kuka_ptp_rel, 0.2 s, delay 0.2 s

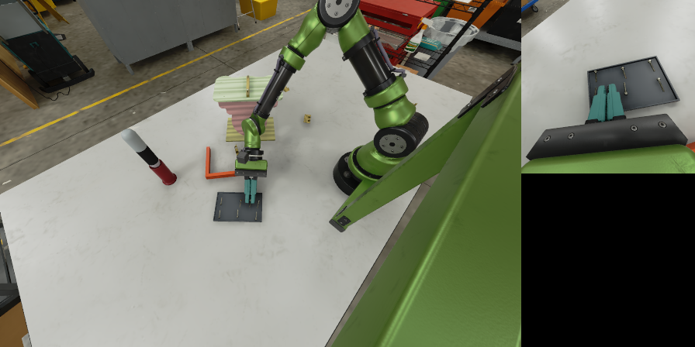R joints 0 49 37 116 25 47 34, 202 324 781, -52 58 -63, 75 66 0, 6. Camera 28 452 1291, 36 -36 -86, -71 -71 0

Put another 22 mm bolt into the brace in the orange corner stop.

PTP_REL {A1 -2.66, A2 -5.60, A3 -2.03, A4 0.20, A5 -1.21, A6 1.16, A7 5.30}
GRIP(5.5)
